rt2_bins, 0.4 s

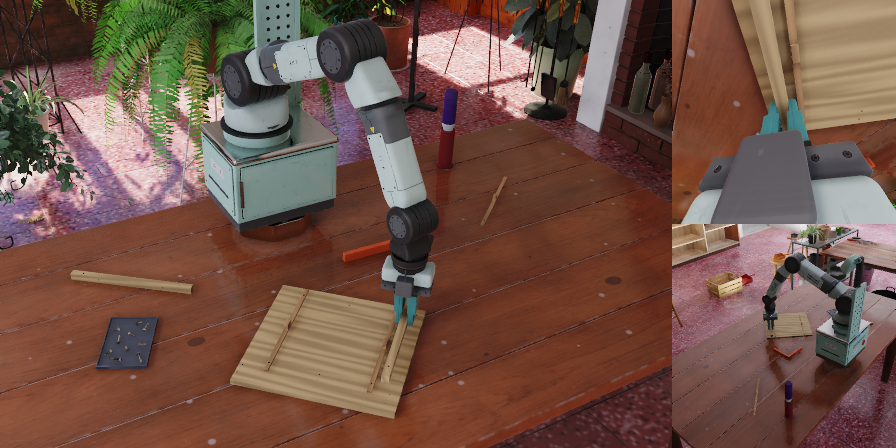R 511 52 46, 0 0 -100, -70 -71 0, 14. Camera 1553 -698 1068, -73 42 -54, 48 88 2

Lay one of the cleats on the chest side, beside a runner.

0 142 120 125 128 128 128 255
